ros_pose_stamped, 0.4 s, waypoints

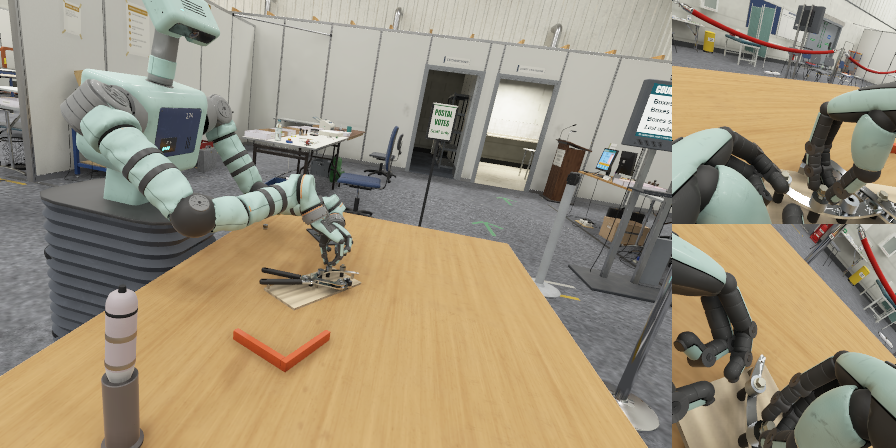R 579 -32 52, 0 0 -100, 99 -17 0, 2, tips 12 32 104, 20 48 105, 5 44 104. L 574 17 55, -22 -84 -50, -97 26 0, 5, tips 15 -27 90, 15 -52 92, 5 -36 62. Base. Camera 739 -945 449, -16 94 -30, 97 21 14
right_pose: {position: {x: 0.5794, y: -0.0321, z: 0.0515}, orientation: {x: -0.764, y: -0.646, z: -0.001, w: 0.000}}
right_gripper: {position: 0.0019}
right_thumb: {thumb_x: 0.0118, thumb_y: 0.0316, thumb_z: 0.1041}
right_index: {index_x: 0.0204, index_y: 0.0480, index_z: 0.1055}
right_middle: {middle_x: 0.0048, middle_y: 0.0443, middle_z: 0.1042}
left_pose: {position: {x: 0.5740, y: 0.0166, z: 0.0546}, orientation: {x: 0.528, y: -0.687, z: 0.306, w: 0.395}}
left_gripper: {position: 0.0047}
left_thumb: {thumb_x: 0.0147, thumb_y: -0.0270, thumb_z: 0.0902}
left_index: {index_x: 0.0150, index_y: -0.0521, index_z: 0.0917}
left_middle: {middle_x: 0.0053, middle_y: -0.0365, middle_z: 0.0624}
base: {forward: 0.0000, left: 0.0000, turn_left: 0.000}

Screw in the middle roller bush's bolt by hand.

right_pose: {position: {x: 0.5795, y: -0.0321, z: 0.0501}, orientation: {x: -0.764, y: -0.646, z: 0.001, w: 0.000}}
right_gripper: {position: 0.0099}
right_thumb: {thumb_x: 0.0117, thumb_y: 0.0275, thumb_z: 0.1040}
right_index: {index_x: 0.0204, index_y: 0.0522, index_z: 0.1054}
right_middle: {middle_x: 0.0048, middle_y: 0.0483, middle_z: 0.1041}
left_pose: {position: {x: 0.5740, y: 0.0167, z: 0.0546}, orientation: {x: 0.528, y: -0.687, z: 0.306, w: 0.395}}
left_gripper: {position: 0.0042}
left_thumb: {thumb_x: 0.0149, thumb_y: -0.0275, thumb_z: 0.0903}
left_index: {index_x: 0.0150, index_y: -0.0522, index_z: 0.0917}
left_middle: {middle_x: 0.0053, middle_y: -0.0366, middle_z: 0.0620}
base: {forward: 0.0000, left: -0.0001, turn_left: 0.000}
